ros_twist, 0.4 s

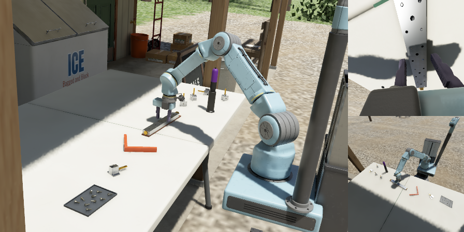R 579 -266 41, 0 0 -100, 99 -12 0, 48. Base. Camera -8 1356 720, 30 -88 -36, -93 -35 9

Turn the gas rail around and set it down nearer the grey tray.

twist: {linear: {x: 0.006, y: -0.004, z: -0.037}, angular: {x: 0.00, y: 0.00, z: 0.00}}
gripper: {position: 0.048}
cmd_vel: {linear: {x: 0.000, y: 0.000}, angular: {z: 0.000}}
